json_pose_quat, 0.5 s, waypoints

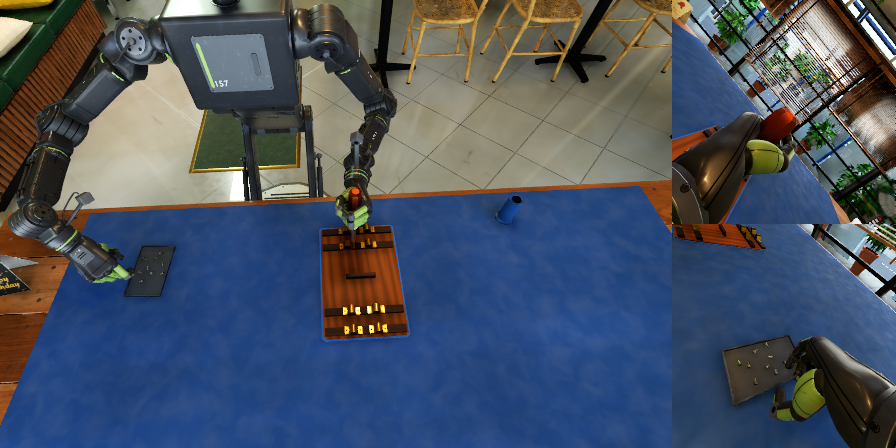R 462 -326 38, -24 12 -96, 75 66 -11, 19, tips 17 22 107, 17 70 108, 6 43 74, -10 41 66, -21 40 59. L 462 221 202, 68 -73 4, -72 -68 -11, 0, tips 35 -64 102, 20 -37 68, 6 -36 68, -9 -32 64, -22 -30 62. Base. Camera 860 225 824, -53 0 -85, 4 100 -2
{"right": {"position": [0.462, -0.326, 0.038], "rotation": [0.137, -0.415, -0.899, -0.004], "gripper": 0.019, "thumb": [0.017, 0.022, 0.107], "index": [0.017, 0.070, 0.108], "middle": [0.006, 0.043, 0.074], "ring": [-0.010, 0.041, 0.066], "little": [-0.021, 0.040, 0.059]}, "left": {"position": [0.462, 0.221, 0.202], "rotation": [0.251, 0.619, -0.308, 0.677], "gripper": 0.000, "thumb": [0.035, -0.064, 0.102], "index": [0.020, -0.037, 0.068], "middle": [0.006, -0.036, 0.068], "ring": [-0.009, -0.032, 0.064], "little": [-0.022, -0.030, 0.062]}, "base": [0.000, 0.000, 0.000]}

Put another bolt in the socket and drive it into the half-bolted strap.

{"right": {"position": [0.484, -0.311, 0.024], "rotation": [0.121, -0.414, -0.901, -0.041], "gripper": 0.004, "thumb": [0.017, 0.031, 0.106], "index": [0.019, 0.059, 0.107]}, "left": {"rotation": [0.251, 0.621, -0.309, 0.675], "thumb": [0.035, -0.066, 0.102], "index": [0.021, -0.047, 0.057], "middle": [0.005, -0.046, 0.057], "ring": [-0.010, -0.043, 0.052], "little": [-0.023, -0.040, 0.047]}}
